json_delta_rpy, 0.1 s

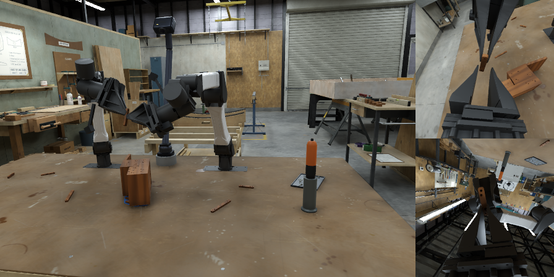R 467 29 312, 22 95 -24, -90 10 -43, 10. L 472 56 299, 10 -91 -40, -89 10 -45, 26. Camera 1331 450 419, -96 -17 -21, -17 99 -3

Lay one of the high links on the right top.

{"right": {"grip": 0.00}, "left": {"position": {"x": 0.8, "y": -1.2, "z": -1.3}, "rotation": {"roll": 0.0, "pitch": 0.4, "yaw": 0.0}}}
